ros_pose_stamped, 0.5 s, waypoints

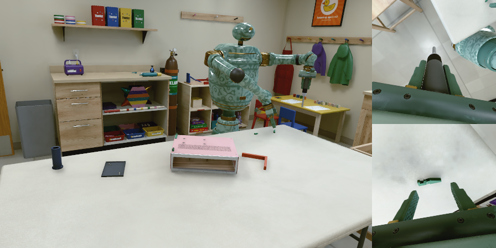R 431 62 50, 28 29 -91, -72 69 0, 66. L 400 364 292, 1 0 -100, -71 -70 -1, 33. Base. Camera 1738 -1376 600, -83 47 -30, 48 88 4
right_pose: {position: {x: 0.4309, y: 0.0622, z: 0.0498}, orientation: {x: -0.382, y: 0.900, z: 0.082, w: 0.191}}
right_gripper: {position: 0.0664}
left_pose: {position: {x: 0.4004, y: 0.3637, z: 0.2916}, orientation: {x: -0.923, y: 0.384, z: -0.006, w: 0.002}}
left_gripper: {position: 0.0328}
base: {forward: 0.0000, left: 0.0000, turn_left: 0.000}

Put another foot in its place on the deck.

right_pose: {position: {x: 0.4312, y: 0.0622, z: 0.0390}, orientation: {x: -0.382, y: 0.900, z: 0.082, w: 0.192}}
left_pose: {position: {x: 0.4002, y: 0.3636, z: 0.2925}, orientation: {x: -0.923, y: 0.385, z: -0.007, w: 0.001}}
left_gripper: {position: 0.0001}
base: {forward: -0.0001, left: 0.0002, turn_left: 0.000}
